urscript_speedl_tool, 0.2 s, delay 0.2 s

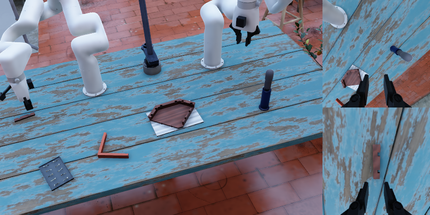R -719 1036 1239, 0 100 0, -45 0 89, 32. L 291 774 1269, 0 100 0, 83 0 -56, 31. Camera 1113, -5 67 74, 100 7 0

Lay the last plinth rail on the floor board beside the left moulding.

speedl(in_tool([0.005, -0.005, 0.060, 0.00, 0.00, 0.00]), a=5) # right
rq_move(162) # right
speedl(in_tool([0.000, 0.000, 0.000, 0.00, 0.00, 0.00]), a=5) # left
rq_move(165) # left
